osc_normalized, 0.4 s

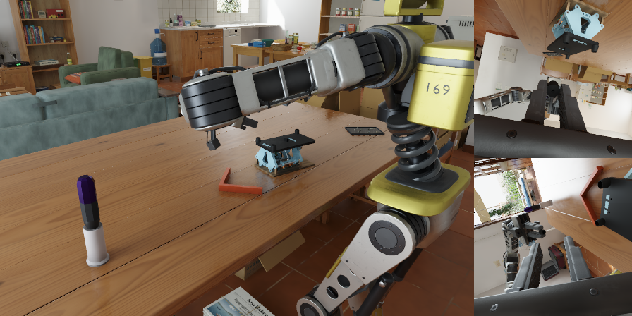R 425 -71 241, 0 93 -35, 0 -35 -93, 30. L 374 155 214, 0 -91 -41, 100 -1 1, 17. Base. Camera -296 889 520, 65 -66 -38, -71 -70 1

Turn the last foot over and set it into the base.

[-0.019, 0.132, 0.152, 0.419, -0.004, 0.001, 0.45, 0.187, -0.403, 0.254, -0.439, 0.008, -0.001, 0.78, 0.000, 0.000, 0.000]
